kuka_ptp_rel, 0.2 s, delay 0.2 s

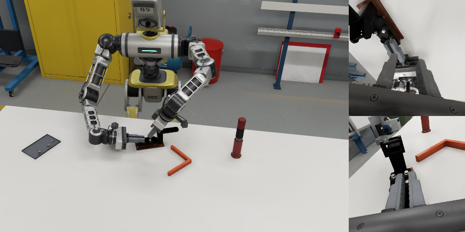R joints 43 18 -40 58 -62 79 -91, 493 -8 52, -18 97 -18, 98 18 0, 8. L joints 96 14 -104 46 -47 82 95, 560 50 148, -19 -46 -87, 93 -37 0, 32. Torso joints 325. Base. Camera 1684 150 1055, -81 -1 -59, -3 100 2

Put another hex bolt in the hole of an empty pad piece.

R: GRIP(0.2)
